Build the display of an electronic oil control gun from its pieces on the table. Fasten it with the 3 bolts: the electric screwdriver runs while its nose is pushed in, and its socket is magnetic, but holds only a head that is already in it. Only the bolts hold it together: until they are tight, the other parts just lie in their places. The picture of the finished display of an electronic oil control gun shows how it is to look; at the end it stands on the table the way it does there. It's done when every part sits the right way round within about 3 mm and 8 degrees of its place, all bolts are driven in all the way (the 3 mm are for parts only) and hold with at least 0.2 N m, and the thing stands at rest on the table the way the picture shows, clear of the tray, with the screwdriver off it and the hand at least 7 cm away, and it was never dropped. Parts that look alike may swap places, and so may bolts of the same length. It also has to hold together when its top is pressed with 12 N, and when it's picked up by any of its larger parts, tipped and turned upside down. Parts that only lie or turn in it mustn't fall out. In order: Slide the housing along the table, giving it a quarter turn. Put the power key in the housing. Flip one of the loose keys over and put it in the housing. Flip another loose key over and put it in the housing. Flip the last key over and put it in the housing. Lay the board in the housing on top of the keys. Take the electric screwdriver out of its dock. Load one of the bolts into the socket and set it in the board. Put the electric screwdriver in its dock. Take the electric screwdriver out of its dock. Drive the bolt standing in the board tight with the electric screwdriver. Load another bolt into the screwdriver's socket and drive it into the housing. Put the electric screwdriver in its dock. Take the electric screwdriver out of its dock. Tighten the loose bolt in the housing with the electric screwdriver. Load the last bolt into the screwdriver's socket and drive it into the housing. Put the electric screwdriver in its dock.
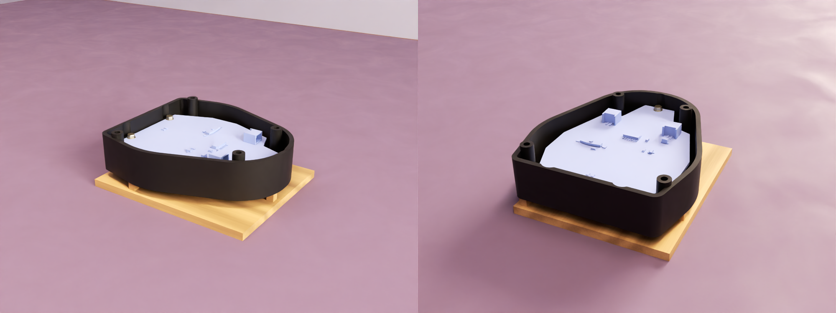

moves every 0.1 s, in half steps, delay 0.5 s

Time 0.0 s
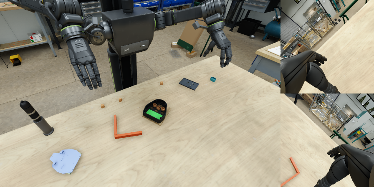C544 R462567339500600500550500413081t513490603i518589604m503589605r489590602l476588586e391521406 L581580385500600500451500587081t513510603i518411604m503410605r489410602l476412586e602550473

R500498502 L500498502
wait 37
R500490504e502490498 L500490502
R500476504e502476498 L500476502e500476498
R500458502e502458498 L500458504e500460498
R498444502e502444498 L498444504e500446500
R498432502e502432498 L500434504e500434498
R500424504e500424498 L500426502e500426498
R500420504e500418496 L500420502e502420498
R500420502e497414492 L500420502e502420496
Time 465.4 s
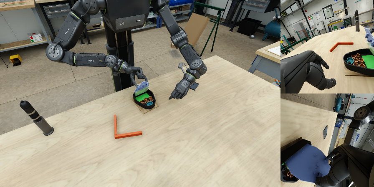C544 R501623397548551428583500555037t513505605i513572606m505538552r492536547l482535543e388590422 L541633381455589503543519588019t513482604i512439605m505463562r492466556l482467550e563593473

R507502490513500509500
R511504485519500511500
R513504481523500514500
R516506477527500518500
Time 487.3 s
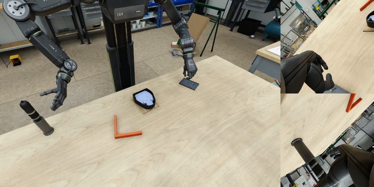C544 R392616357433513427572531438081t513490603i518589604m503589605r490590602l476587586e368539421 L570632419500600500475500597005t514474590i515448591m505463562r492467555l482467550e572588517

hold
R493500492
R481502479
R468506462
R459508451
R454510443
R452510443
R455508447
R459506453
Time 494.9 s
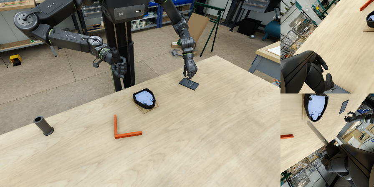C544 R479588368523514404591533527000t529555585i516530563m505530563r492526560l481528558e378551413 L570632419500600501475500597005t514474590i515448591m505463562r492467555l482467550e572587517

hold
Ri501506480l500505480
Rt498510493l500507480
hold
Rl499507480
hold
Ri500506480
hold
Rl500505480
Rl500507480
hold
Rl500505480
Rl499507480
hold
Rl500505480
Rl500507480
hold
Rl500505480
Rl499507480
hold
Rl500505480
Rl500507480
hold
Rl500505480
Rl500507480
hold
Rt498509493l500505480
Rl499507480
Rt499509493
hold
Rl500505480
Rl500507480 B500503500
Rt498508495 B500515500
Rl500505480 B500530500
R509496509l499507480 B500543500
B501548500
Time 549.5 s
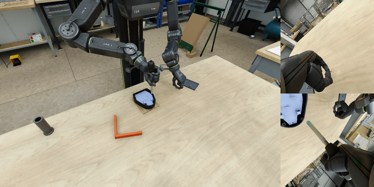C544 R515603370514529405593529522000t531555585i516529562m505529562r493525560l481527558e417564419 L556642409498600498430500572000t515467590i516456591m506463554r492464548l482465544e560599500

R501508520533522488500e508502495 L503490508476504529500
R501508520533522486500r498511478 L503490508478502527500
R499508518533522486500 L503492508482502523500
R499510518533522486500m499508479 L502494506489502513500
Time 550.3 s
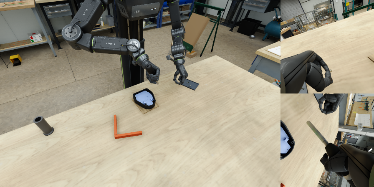C544 R514609377497566425600506501000t531555585i516529562m505529562r492524560l481527558e420567419 L555637412466590474436498577000t515467590i516456591m506463554r492464548l482465544e570601516

R499510518533522486500
R499508516533522486500
R499508518533522488500
R497510518533522488500
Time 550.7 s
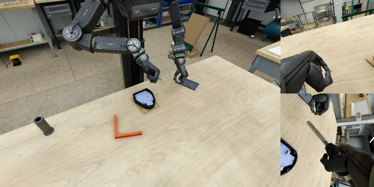C544 R514611380493580440599499488000t531555585i516529562m504529562r492524560l481527558e421568419 L555636412464589472437498577000t515467590i516456591m506463554r492464548l482465544e571601517

R497510518533522488500r499511478
R497512518533522486500
R497508514527520488500
R499504510516512493500
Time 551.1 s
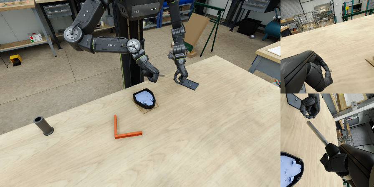C544 R514614383493591459596495473000t531555585i516529562m504529562r492524560l481527558e421569420 L555636412464589472437498577000t515467590i516456591m506463554r492464548l482465544e571601517

hold
hold
Rm501508479
hold
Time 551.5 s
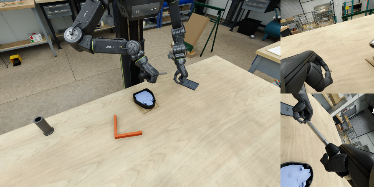C544 R513617387497598479591494459000t531555585i516529562m504529562r492524560l481527558e420570421 L555636412464589472437498577000t515467590i516456591m506463554r492464548l482465544e571601517

hold
hold
Rm500508479
Li501504497
hold
hold
Rr500511478l501506480
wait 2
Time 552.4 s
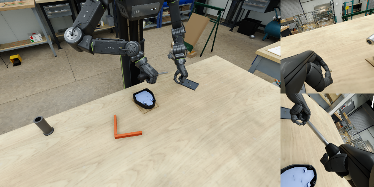C544 R513617387497598482590495457000t531555585i516529562m505529562r493524560l481527558e420570421 L555636412464589472437498577000t515467590i516456591m506463554r492464548l482465544e571601517

hold
hold
Rr499511478
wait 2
R506506502i500508483
R516522501
R530546498r498511478
R545568493
R551578493
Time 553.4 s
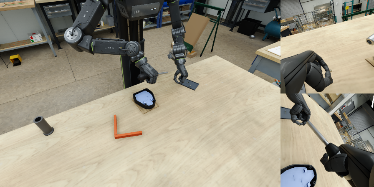C544 R513617387497598482590495457000t531555585i516529562m505529562r493524560l481527558e420570421 L555636412464589472437498577000t515467590i516456591m506463554r492464548l482465544e571601517

R550574497l500505480
R544556503
R537534514
R525516518
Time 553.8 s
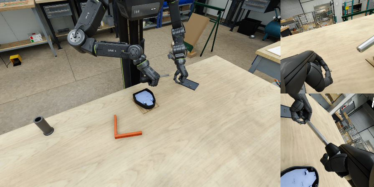C544 R518625386497598482590495457000t531555585i516529562m505529562r492524560l481527558e426575422 L555636412464589472436498577000t515467590i516456591m506463554r492464548l482465544e571601517

R513504513m499508479
Rl501506480
hold
Rm500508479r499511478
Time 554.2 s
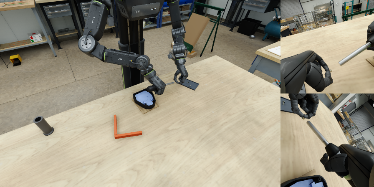C544 R526636386497598482590495457000t531555585i516529562m505529562r492524560l480527558e435581424 L555636412464589472436498577000t515467590i516456591m506463554r492464548l482465544e571601517

hold
hold
hold
hold
hold
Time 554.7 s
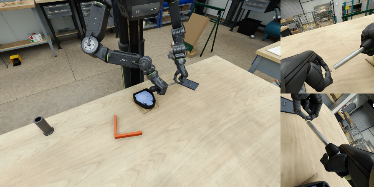C544 R528637387497598482590495457000t531555585i516529562m505529562r493524560l481527558e436583424 L555636412464589472437498577000t515467590i516456591m506463554r492464548l482465544e571601517

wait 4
Rm501508479
Rr500511478
hold
hold
Rm500508479
hold
R500496502502500502500r499511478
R498496504508504507500
R494496506515506513500e515486483
R490496507523510518500
R490494507527510522500r498511478
R487496509527510524500
R489494509527510522500
R495496510521508517500
R501496510513506511500
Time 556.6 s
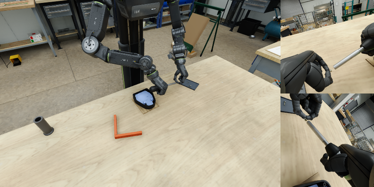C544 R527637388492599487589501455000t531555585i516529562m505529562r493524560l481527558e438581422 L555636412464589472437498577000t515467590i516456591m506463554r492464548l482465544e571601517

R501498508506502506500
hold
hold
R500496502500500500500
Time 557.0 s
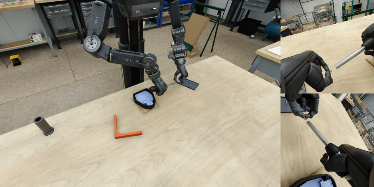C544 R524637390479598505585521451000t531555585i516529562m505529562r492524560l481527558e443579419 L555636412464589472437498577000t515467590i516456591m506463554r492464548l482465544e571601517

Rr499511478 L500498502
Rm499508479
hold
Ri501508483
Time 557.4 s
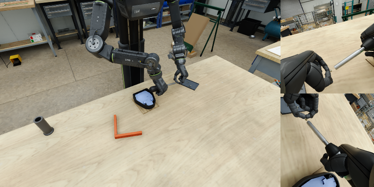C544 R524637391475596509583526451000t531555585i516529562m505529562r492524560l481527558e444579419 L555636412464589472437498577000t515467590i516456591m506463554r492464548l482465544e571601517

Rm500508479
Rt498508495
hold
hold
Rt497508495
hold
Rt496508495
Ri500508483
hold
Rt498508495
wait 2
R504498504
R506498506t496508495
R510500507m501508479
R510500507498500498500t497508495r500511478
R508498507
hold
Rm500508479
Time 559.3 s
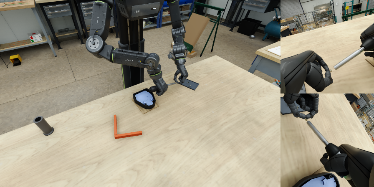C544 R525637391475596509583526451000t532555585i516529562m504529562r493524560l481527558e445580419 L555636412464589472437498577000t515467590i516456591m506463554r492464548l482465544e571601517

Rr499511478
hold
hold
hold
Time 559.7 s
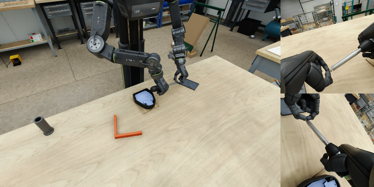C544 R526637392476597509583525451000t531555585i516529562m505529562r493524560l481527558e445580419 L555636412464589472437498577000t515467590i516456591m506463554r492464548l482465544e571601517

R500498502
R502498504r498511478
R502500504
R502500506
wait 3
Rm499508479
hold
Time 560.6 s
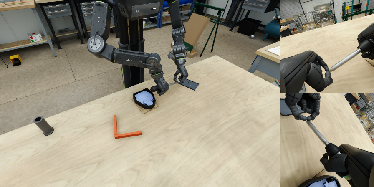C544 R526638392476597509583525451000t531555585i516529562m505529562r492524560l481527558e446580420 L555636412464589472437498577000t515467590i516456591m506463554r492464548l482465544e571601517

hold
Rm500508479
Rr499511478
hold
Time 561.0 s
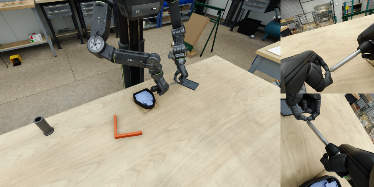C544 R527638392476597509584525451000t531555585i516529562m505529562r492524560l481527558e446580420 L555636412464589472437498577000t514466590i516456591m506463554r492464548l482465544e571601517

hold
R502498502
hold
hold
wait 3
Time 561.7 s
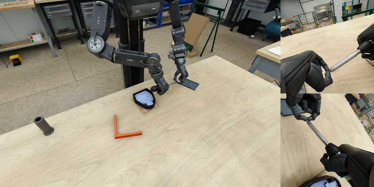C544 R527638392476597509584525451000t531555585i516529562m504529562r493524560l481527558e446580420 L555636412464589472437498577000t514466590i516456591m506463554r492464548l482465544e571601517

hold
hold
hold
R500498504
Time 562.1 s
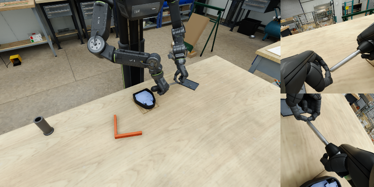C544 R527638392476597509584525451000t531555585i516529562m504529562r493524560l481527558e446580420 L555636412464589472437498577000t515467590i516456591m506463554r492464548l482465544e571601517

R502498504m501508479
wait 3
Rm500508479r500511478
hold
hold
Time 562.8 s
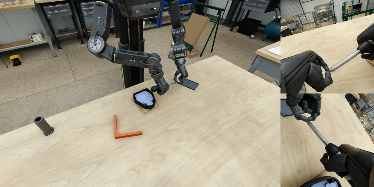C544 R527638393476597509584525451000t531555585i516529561m505529562r493524560l481527558e446581420 L555636412464589472437498577000t514467590i516456591m506463554r492464548l482465544e571601517

R498496502
R496496500r499511478
R492494495
R487492489
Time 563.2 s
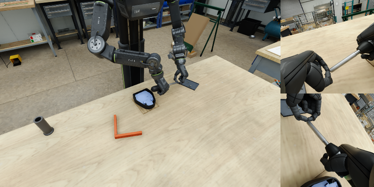C544 R527638393476597509584525451000t531555585i516529561m505529562r493524560l481527558e446581420 L555636412464589472437498577000t514467590i516456591m506463554r492464548l482465544e571601517

R481488485
R479486485 Lt500497499
R481488487r498511478
R488492493i500508483 L500498504t500496498i500503499
hold
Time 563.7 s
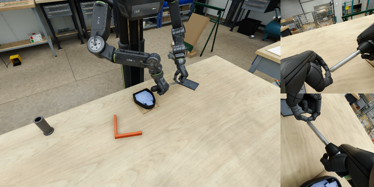C544 R526638392476597509584525451000t531555585i516529561m505529562r493524560l481527558e445580420 L555636412464589472437498577000t515467590i516456591m506463554r492464548l482465544e571601517

L500500502
hold
Rm499508479
hold
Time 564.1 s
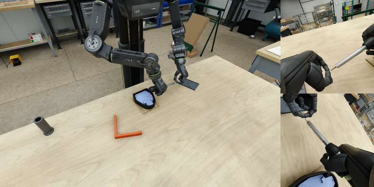C544 R523636389476597508584525451000t531555585i516529562m505529562r493524560l481527558e443579419 L555636412464589472437498577000t515466590i516457590m506463554r492464548l482465544e571601517

hold
hold
Rm500508479r499511478
hold
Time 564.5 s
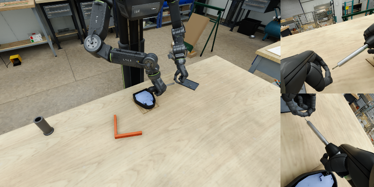C544 R522636389476597509583525451000t531555585i516529562m504529562r492524560l481527558e442579419 L555636412464589472437498577000t515466590i516458591m506463554r492464548l482465544e571601517

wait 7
Rm501508479
hold
hold
hold
Rm500508479
hold
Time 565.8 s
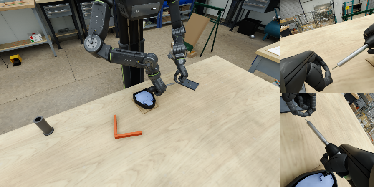C544 R522636389476597509583525451000t531555585i516529562m505529562r493524560l481527558e442579419 L555636412464589472437498577000t515466590i516458591m506463554r492464548l482465544e571601517

hold
hold
hold
Rr500511478
hold
hold
hold
Rr499511478
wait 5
Rm499508479r498511478
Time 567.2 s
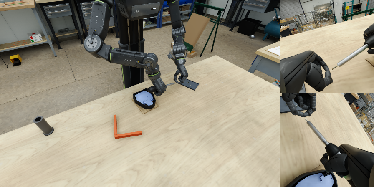C544 R522636389476597509583525451000t531555585i516529562m504529562r492524560l481527558e442579419 L555636412464589472437498577000t515466590i516458591m506463554r492464548l482465544e571601517

hold
hold
hold
Rm500508479
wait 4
Rr499511478
hold
hold
hold
Rm501508479
hold
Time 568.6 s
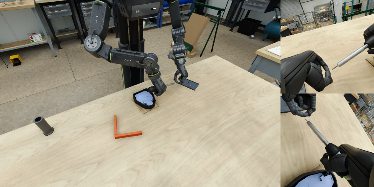C544 R522636389476597509583525451000t531555585i516529562m505529562r493524560l481527558e442579419 L555636412464589472437498577000t515466590i516458591m506463554r492464548l482465544e571601517

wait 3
Rm500508479
hold
hold
R498494502 L500496504
R490486495 L506488506
R483474487498498500500 L508480507
R475458476492494501500 L504474504500502498500
R474448472484488503500t497508496 L494476498500506498500
R480450475476480506500 L469492484502510496500
R487458479472474506500 L444514468505514492500
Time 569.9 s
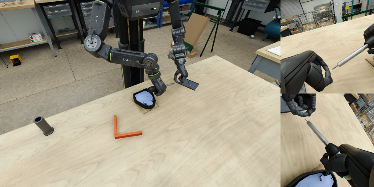C544 R522635389476597509584525451000t531555585i516529562m505529562r493524560l481527558e442578419 L555636412464589472437498577000t515466590i516458591m506463554r492464548l482465544e571601518

R495466486469472508500r500511478 L423530457505516490500
R497470488467472508500 L413536452505518490500
R501472492467472508500 L413536454505520490500e458494433
R501472492466472506500 L418534459503520490500
